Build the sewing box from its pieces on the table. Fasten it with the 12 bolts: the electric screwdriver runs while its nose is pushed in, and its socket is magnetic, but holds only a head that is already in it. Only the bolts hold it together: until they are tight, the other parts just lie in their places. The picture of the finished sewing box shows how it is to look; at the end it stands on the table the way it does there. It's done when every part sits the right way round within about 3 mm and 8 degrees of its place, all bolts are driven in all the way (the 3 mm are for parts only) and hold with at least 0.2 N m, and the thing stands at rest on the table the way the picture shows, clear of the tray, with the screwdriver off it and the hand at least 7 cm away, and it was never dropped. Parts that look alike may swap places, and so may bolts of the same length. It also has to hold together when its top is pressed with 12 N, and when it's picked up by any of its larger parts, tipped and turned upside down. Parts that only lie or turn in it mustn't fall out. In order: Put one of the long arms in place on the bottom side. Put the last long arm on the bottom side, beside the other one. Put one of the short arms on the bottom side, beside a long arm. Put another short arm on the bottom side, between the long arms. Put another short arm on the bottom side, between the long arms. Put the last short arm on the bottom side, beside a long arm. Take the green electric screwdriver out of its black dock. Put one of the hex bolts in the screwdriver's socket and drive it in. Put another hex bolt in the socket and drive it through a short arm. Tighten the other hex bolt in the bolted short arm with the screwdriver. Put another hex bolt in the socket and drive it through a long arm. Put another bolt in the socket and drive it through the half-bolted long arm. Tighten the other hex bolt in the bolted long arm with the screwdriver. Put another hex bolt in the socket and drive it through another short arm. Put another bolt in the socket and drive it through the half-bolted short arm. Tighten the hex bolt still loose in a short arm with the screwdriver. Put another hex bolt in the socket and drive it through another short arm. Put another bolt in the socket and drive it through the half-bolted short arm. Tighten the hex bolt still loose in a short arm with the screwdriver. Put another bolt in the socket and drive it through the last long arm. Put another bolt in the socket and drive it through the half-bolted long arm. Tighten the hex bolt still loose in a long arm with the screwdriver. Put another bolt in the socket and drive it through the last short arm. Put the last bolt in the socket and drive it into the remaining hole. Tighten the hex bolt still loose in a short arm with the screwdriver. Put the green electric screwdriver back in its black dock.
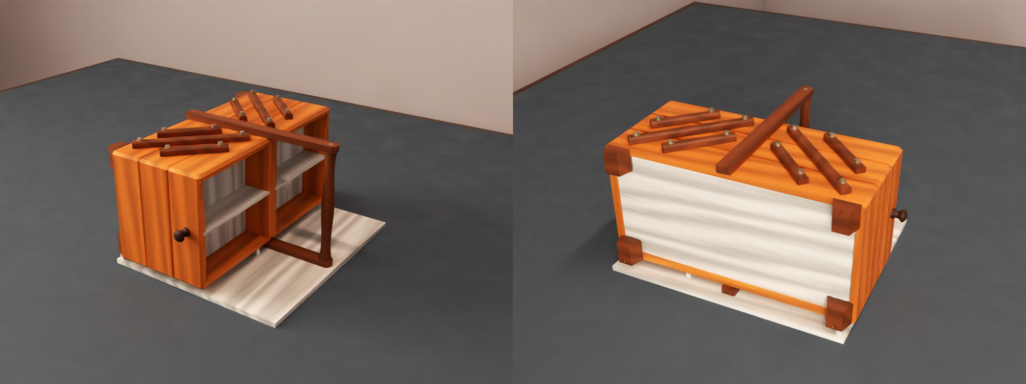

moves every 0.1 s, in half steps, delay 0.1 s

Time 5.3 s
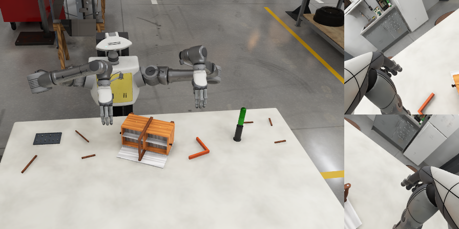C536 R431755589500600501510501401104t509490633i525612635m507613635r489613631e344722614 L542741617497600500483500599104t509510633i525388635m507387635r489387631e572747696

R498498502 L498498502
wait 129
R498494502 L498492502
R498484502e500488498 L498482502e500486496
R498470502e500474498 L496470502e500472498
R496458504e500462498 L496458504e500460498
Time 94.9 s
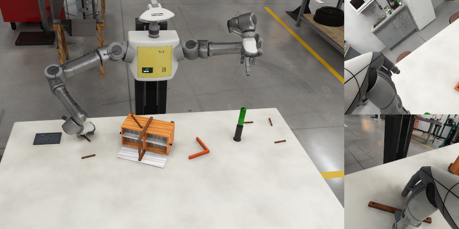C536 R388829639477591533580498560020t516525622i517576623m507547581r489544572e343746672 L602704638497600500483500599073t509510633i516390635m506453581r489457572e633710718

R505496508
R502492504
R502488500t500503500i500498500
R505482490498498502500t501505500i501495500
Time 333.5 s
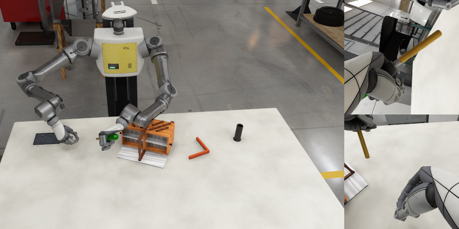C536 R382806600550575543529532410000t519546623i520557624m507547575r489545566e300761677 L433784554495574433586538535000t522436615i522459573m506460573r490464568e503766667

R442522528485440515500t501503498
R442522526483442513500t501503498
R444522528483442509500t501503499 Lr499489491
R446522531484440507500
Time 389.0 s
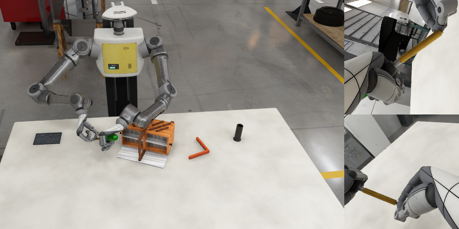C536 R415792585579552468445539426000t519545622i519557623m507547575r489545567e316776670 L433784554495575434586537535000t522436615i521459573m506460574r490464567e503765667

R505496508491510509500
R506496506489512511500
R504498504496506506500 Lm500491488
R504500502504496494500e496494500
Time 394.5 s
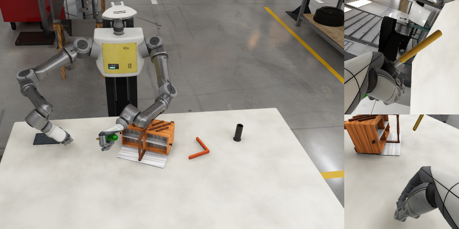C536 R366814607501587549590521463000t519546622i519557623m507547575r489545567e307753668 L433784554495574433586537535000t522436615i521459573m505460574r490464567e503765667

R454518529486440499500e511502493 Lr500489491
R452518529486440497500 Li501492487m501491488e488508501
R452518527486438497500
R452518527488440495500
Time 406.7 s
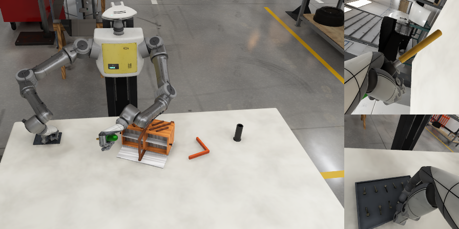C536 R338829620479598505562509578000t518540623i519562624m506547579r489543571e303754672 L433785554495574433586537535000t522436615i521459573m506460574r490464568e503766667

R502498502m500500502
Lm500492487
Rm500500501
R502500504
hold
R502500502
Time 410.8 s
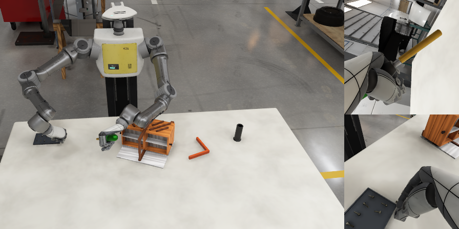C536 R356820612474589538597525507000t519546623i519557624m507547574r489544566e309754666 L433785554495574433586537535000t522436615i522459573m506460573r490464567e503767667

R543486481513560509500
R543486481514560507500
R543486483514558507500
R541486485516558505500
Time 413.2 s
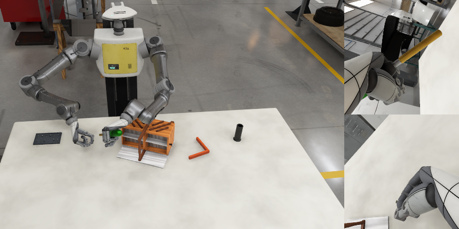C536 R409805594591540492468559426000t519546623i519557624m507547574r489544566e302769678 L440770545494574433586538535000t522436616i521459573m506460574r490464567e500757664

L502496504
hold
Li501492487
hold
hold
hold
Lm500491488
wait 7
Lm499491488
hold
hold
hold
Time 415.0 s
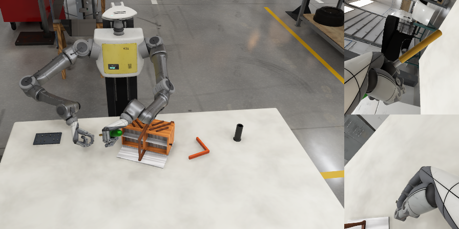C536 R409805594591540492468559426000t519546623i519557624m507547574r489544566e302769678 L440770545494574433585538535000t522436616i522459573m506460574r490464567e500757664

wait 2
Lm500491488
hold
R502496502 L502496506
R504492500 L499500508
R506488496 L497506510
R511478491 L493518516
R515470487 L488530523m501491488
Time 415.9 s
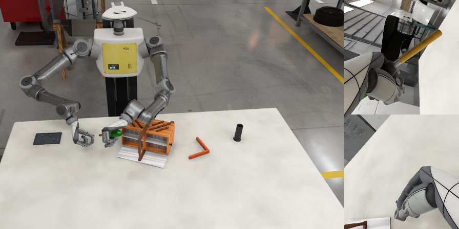C536 R411802592591540492468559426000t519546623i519557624m507547574r489544566e303768677 L438774547495574433586538535000t522436616i522459573m506460574r490464567e500759664

R517468485500500502500 L484532527
R517468485 L484530527
R517468485 L484530527
R515470487 L486528525
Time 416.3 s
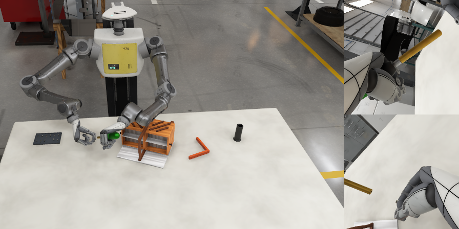C536 R414796588591540492468559426000t519546623i519557624m507547574r489544566e307765672 L434782552495574433585538535000t522436616i522459573m506460574r490464567e503765667

R511478493 L491518517
R506486496 L497510512
Li500492487
R502496502 Lm500491488
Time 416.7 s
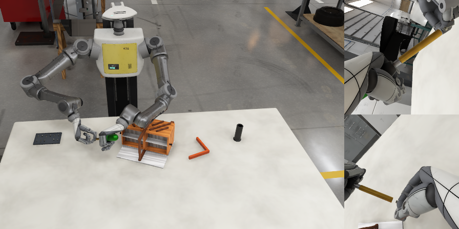C536 R415794587591541492468559426000t519546623i519557624m507547574r489544566e308764671 L433785554495574433585538535000t522436616i521459573m506460574r490464567e503767668

hold
L500494504
hold
hold
hold
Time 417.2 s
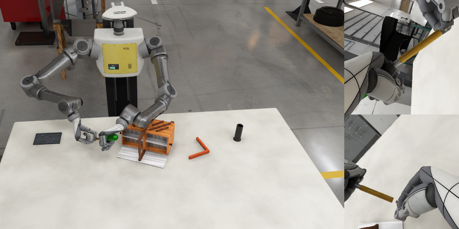C536 R415794587591540492468559426000t519546623i519557624m507547574r489544566e308764671 L433784553494574433585538535000t522436616i521459573m505461573r490464567e503767667

hold
hold
Lm499492487
hold
hold
hold
Lr500490491
Lm500491488
Li501492487
hold
hold
Lm500491488r499489491
hold
hold
hold
hold
hold
hold
Lm501491488r498489491
hold
hold
hold
Lm500491488
hold
hold
hold
hold
hold
hold
Lr499489492
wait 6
R502496502500498500500
R502496500507492492500 Lm499491488
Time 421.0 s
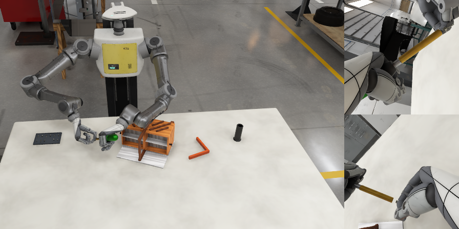C536 R415794587591540493468559426000t519546623i519557624m507547574r489544566e308764670 L433784553494574433585538535000t522436616i522459573m506460573r490464568e503767667

R504496496515484485500
R502494494517480481500
R502494494517480481500 Lm500491488
R502494498511486489500i500497499e511482487
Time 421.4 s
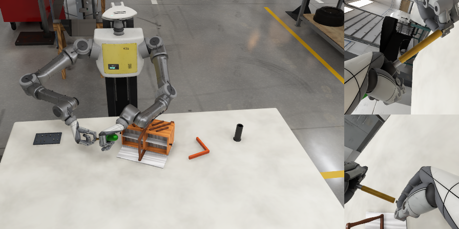C536 R416792587596528509486571430000t519547623i519557624m507547574r489544566e308759668 L433784553495574433585538535000t522436616i522459573m505460574r490464568e503767667

R502494502
hold
Lr500489491
hold
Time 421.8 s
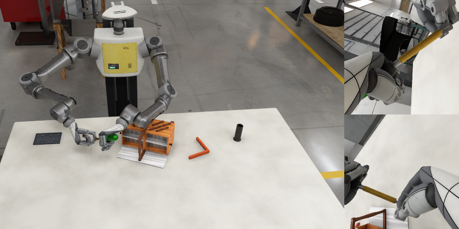C536 R416792587596526512489572431000t519547623i519557624m507547574r489544566e309757668 L433784553494574433586538535000t522436616i522459573m506460574r490464567e503767668

hold
hold
hold
Lr499489491
hold
hold
hold
Lm501491488r498489491
hold
hold
hold
Lm500491488
hold
hold
hold
hold
Lr499489491
hold
Li500492487
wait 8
Li501492487
hold
Lm499491488
hold
hold
hold
Lm500491488
hold
hold
hold
hold
hold
hold
hold
Lm501491488r500489492
hold
hold
hold
R502498502 Lr499489491
R500498500
Lm500491488
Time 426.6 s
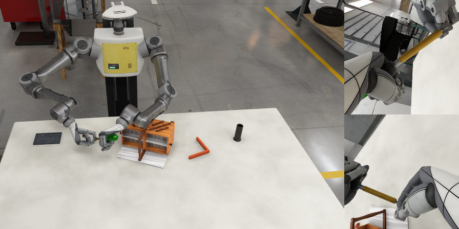C536 R416792587596526512489572431000t519547623i519557624m507547574r489544566e309758668 L433784553494574433585538535000t522436615i522459573m506460574r491464568e503767668

R502496502
R502496504496504504500 L502496504500500498500r498489491
R502494504491510509500
R502496504498502502500
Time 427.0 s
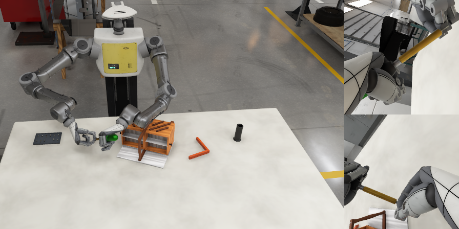C536 R416792587595530508484569430000t519546623i519557624m507547574r489544566e308757668 L433784553495574433586538535000t522436615i522459573m506460574r490464567e503766667

R502498502509490491500
R500498500513486487500 L502496504
R502496500511490489500
R504494504502496496500 Lm499491488
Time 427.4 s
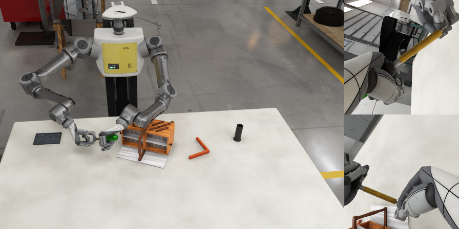C536 R416791587596521517495575434000t519546623i519557624m507547574r489544566e310757667 L433785553495574433586538535000t522436615i522459573m506460574r490464567e503766667

R504496506496504506500e500490496
R502496506493508508500
R502498504494506506500
R502500502
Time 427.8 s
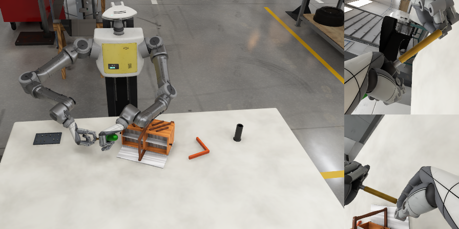C536 R416792587596526513490572431000t519546623i519557624m507547574r489544566e309756667 L433784554495574433586538535000t522436616i522459573m505460574r490464567e503766667

R502500500498502502500 Li500492487m500491488
hold
R500496502500500500500
hold
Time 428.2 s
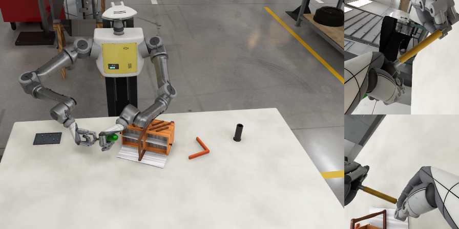C536 R416792587596526512489572431000t519546623i519557624m507547574r489544566e309756667 L433784553495574433586538535000t522436616i521459573m506460574r490464567e503766667

R498496500
R498494502498502504500
R500492504493506508500
R502494506489510509500 Lm501491488
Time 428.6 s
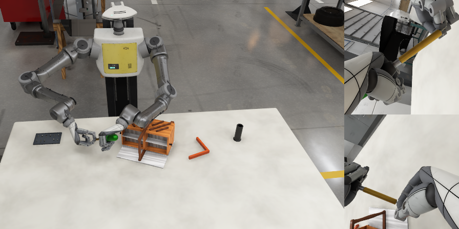C536 R416792586595530508484569430000t519546623i519557624m507547574r489544566e308755667 L433784553495574433586538535000t522436616i521459573m506460574r490464567e503766667

R503496508489512511500
R504498506496506504500
R504500502504496494500 Lr499489491
R502502498513486487500
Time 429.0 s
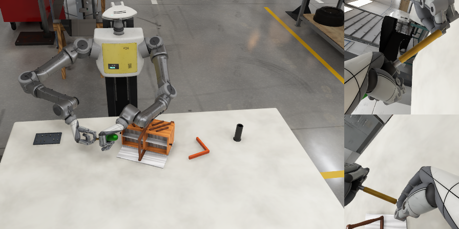C536 R416792586595532505482568429000t519546623i519557624m507547574r489544566e308756668 L433784554495574433586538535000t522436616i521459573m506460574r490464567e503766667

R502502498517480483500e517490483
R502498498515482483500
R502496500511486487500 Li501492487m500491488
R500496502504496496500
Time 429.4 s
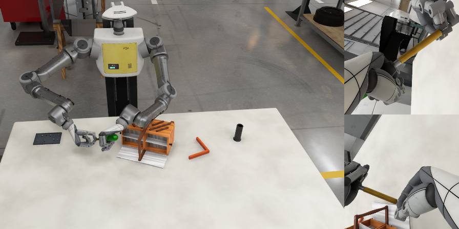C536 R417791587596519520499576435000t519546623i519557624m507547574r489544566e311756666 L433785553495574433586538535000t522436616i521459573m506460573r490464567e503766667

R500496506496506506500e498488498
R499498508489510511500
R499500510489510511500
R497500510493508508500
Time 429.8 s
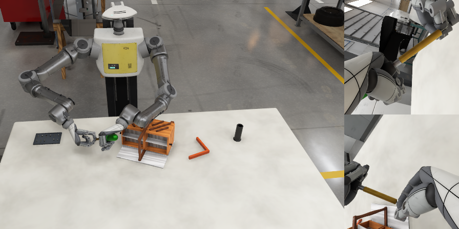C536 R416792587596525514491573432000t519546623i519557624m507547574r489544566e308752667 L433784554495574433586538535000t522436615i522459573m506460573r490464567e503766667

R497502510 Lr499489492
hold
R500500504
hold
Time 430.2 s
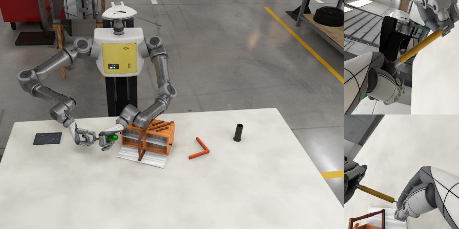C536 R415793588596527512489572431000t519546623i519557624m507547574r489544566e307753668 L433784553495574433586538535000t522436615i522459573m506460574r490464568e503766667

hold
hold
hold
Lm499491488
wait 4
Lm500491488r499489491
hold
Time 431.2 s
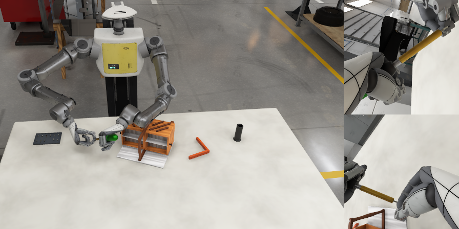C536 R415793588596526512489572431000t519546623i519557624m507547574r489544566e307753668 L433784553495574433586538535000t522436615i521459573m505460574r490464567e503766667

hold
hold
hold
hold
hold
hold
Lm501491488
hold
hold
hold
hold
hold
Lm500491488
hold
hold
hold
hold
hold
hold
hold
Lm499491488
hold
Li500492488
hold
hold
hold
Lm500491488
hold
hold
hold
hold
Li501492487m501491488
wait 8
Lm500492487
hold
Ri501498499
R502498504t500501499i500499499 L502494504
Rt500499500i500501500
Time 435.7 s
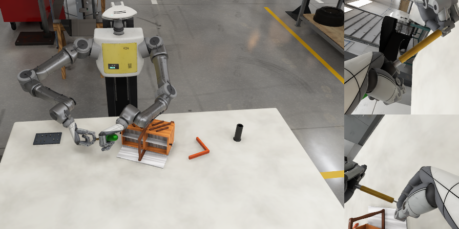C536 R415793588596526512489572431000t519546623i520557624m507547574r489544566e307753668 L433784553495574433586538535000t522436615i522459573m506461573r490464567e503766667

R500500506 L506490498
R497504508t500498500m500500501r500500501 L512486495
R491506511t499495500i499504500m500500502r500499503 L516480495m499491488
R485508517500502504500t499493500i499507500m500500502r500499504 L520476501498502498500
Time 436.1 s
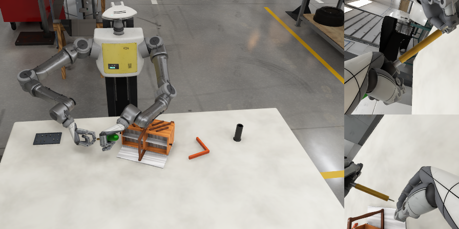C536 R413795589596527511488572431000t518542623i519560624m507547576r489544568e306753669 L436782552495574433586537535000t522436615i522459573m506461573r490464567e503765667

R468510528497506512500i499505500m500500502 L527466522492506493500
R451516537494510524500m500500502r500500502 L533458546489510489500
R439520546494514530500m500500502 L542454567485512487500
R433524550496516534500m500500502r500500501e461478538 L547450573483514485500
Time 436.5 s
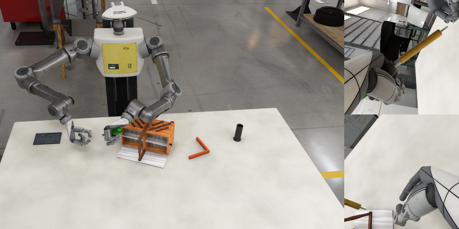C536 R403799595591541504472567431001t518538623i519564624m507547578r489543571e298750676 L442774559496568427590534526000t522436615i522459573m505460573r490464567e515765670

R428528551498516536500m500500502 L547454573481516485500m500491488
R429530549498516536500 L547454571481516487500
R427532549500516536500 L547456573483516487500
R424530553500516536500 L547458577483516487500
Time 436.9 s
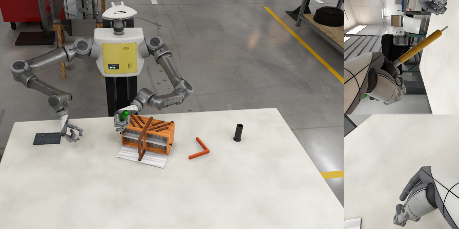C536 R385807605576564492447554435001t518538623i519564624m507547579r489543571e290746684 L452763574494556417596526511000t522436615i522459573m506460573r490464567e532766679

R426528553502516536500 L549462579479516487500
R432528552504516536500 L551468580479516487500
R433530550504516536500 L553474578479516487500m501491488e568502559
R431530548506518536500 L551474580477516488500
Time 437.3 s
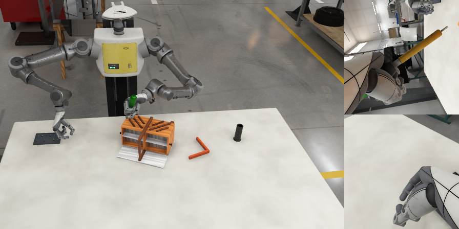C536 R367815615555582484427538443001t518538623i519564624m507547580r489543571e286743690 L462755591489542410598517496000t522436615i522459573m506460573r490464567e548767691

R429532545508518537500 L551476580477518488500
R429534545507516539500e500502498 L555478578475518488500
R433532544508516537500 L553480578475518490500r498490491e543526577
R439526540510516533500 L553482578474518492500
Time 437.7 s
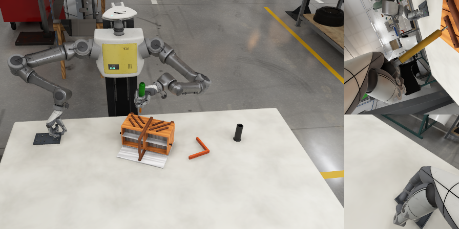C536 R347822626526595483412517456001t518538623i519564624m507547580r489543571e285742692 L473748610478523405598505478000t522436615i522459573m506461573r490464567e560771708

R456518531509512523500 L551482576474516492500
R475512520505506512500 L548492569476514494500m500491488
R489504509501502508500 L535492550482510497500
L518494529492506497500r499489491
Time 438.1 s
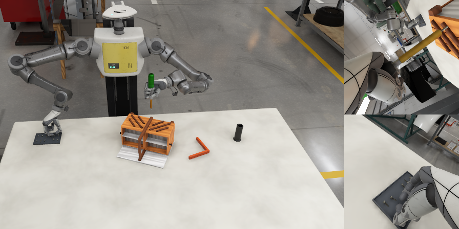C536 R341825630517597485409510460001t518538623i519564624m507547580r489543571e285743692 L481746623470509405595497469000t522436615i522459573m506461573r489464567e564779724

L507496511
L502498504500500500500
hold
hold
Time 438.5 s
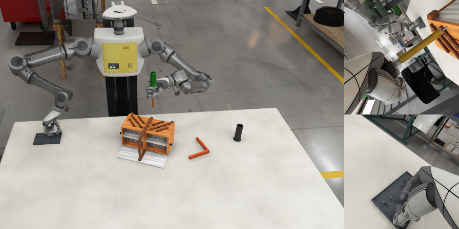C536 R341825630517597485409510460001t518538623i519564624m507547580r489543571e285743692 L482745623469508405595496469000t522436615i522459573m506461573r490464567e564780725

hold
hold
Lm499491488
Lr499489492
hold
hold
hold
Lm500491488
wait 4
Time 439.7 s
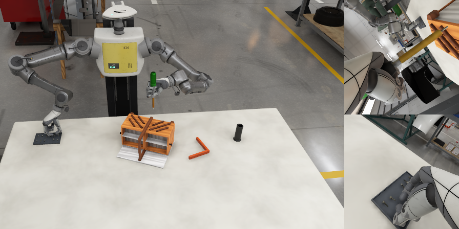C536 R341825630517597485409510460001t518538623i519564624m507547580r489543571e285743692 L482746623469508405595496469000t522436615i522459573m506460573r490464567e564780725

hold
L496498498r500489491
L491498489
L480502473m501491488
L467506454
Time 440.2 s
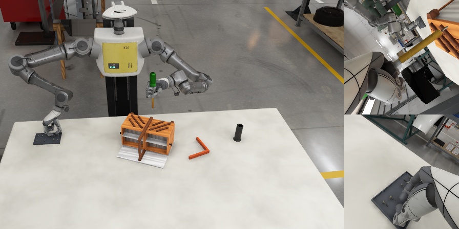C536 R341825630517597485409509460001t518538623i519564624m507547580r489543571e285743692 L480746621469508405595496469000t522436615i522459573m506461573r490464567e562780721

L458510443502500498500
L454510439
L456514445m500491488r499489491
L463518455
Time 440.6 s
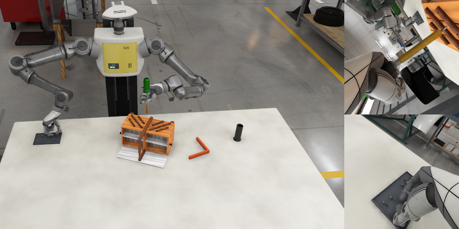C536 R341825630517597485409509460001t518538623i519564624m507547580r489543571e285743692 L471749608469508405595496469000t522436615i522459573m506460573r491464567e554781709

L476522472
L489522489r498489492
L498516500
L502506502
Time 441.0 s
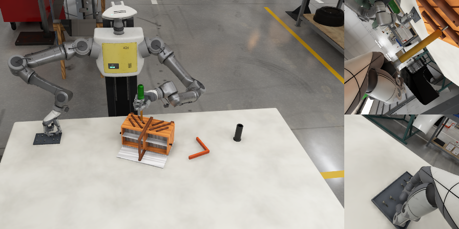C536 R341825630517597485409510460001t518538623i519564624m507547580r489543571e285743692 L466754602469508405595496469000t522436615i522459573m506460573r490464567e550784706

R500498502 Lm499491488
L500498502
hold
hold
